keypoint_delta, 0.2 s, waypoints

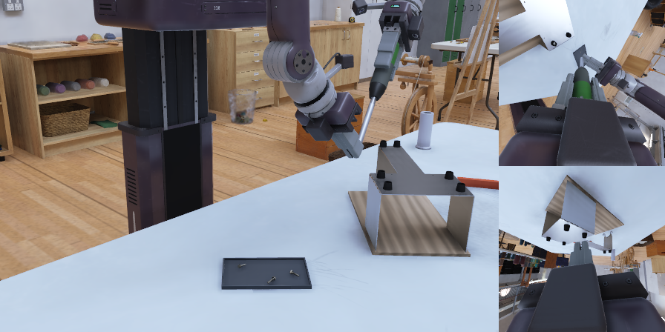R 188 275 915, 57 74 36, -70 21 68, 2. L 259 147 1021, -34 75 -57, -38 -66 -64, 32. Base. Camera 1231, 0 32 95, 100 -1 0

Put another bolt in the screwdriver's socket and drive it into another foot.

R500500500497500504503499498 L499502499504506506496493492 B500500500
